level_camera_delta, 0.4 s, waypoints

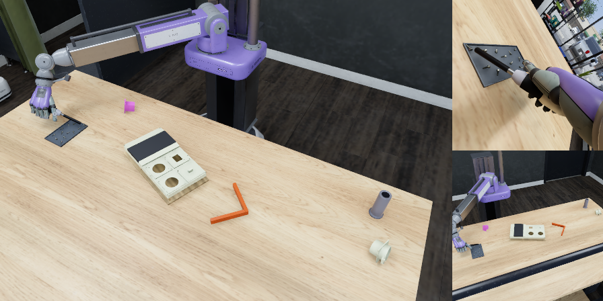R -743 994 1182, -11 99 3, -6 2 -100, 0, tips 64 97 79, 21 44 87, 5 36 81, -11 34 77, -28 38 73. Base. Camera 1021, 1 71 71, 100 -1 0

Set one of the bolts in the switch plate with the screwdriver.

R493476495502495511500t500499501i500499496m500500495r500499495l500500499 B500500500
